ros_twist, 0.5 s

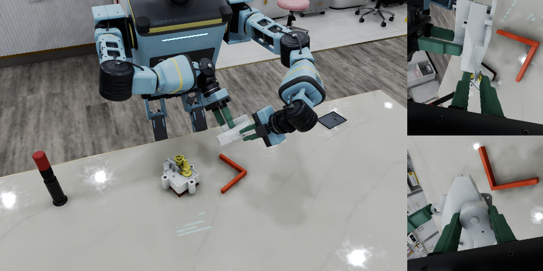R 440 58 194, 64 22 -73, -71 -19 -68, 43. L 536 80 226, -58 -46 -67, 65 23 -72, 16. Camera 1219 -309 910, -70 25 -67, 34 94 0

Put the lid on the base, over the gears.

right_twist: {linear: {x: 0.000, y: 0.000, z: 0.000}, angular: {x: 0.00, y: 0.00, z: 0.00}}
right_gripper: {position: 0.032}
left_twist: {linear: {x: 0.037, y: 0.027, z: 0.040}, angular: {x: 0.00, y: 0.00, z: 0.00}}
left_gripper: {position: 0.016}
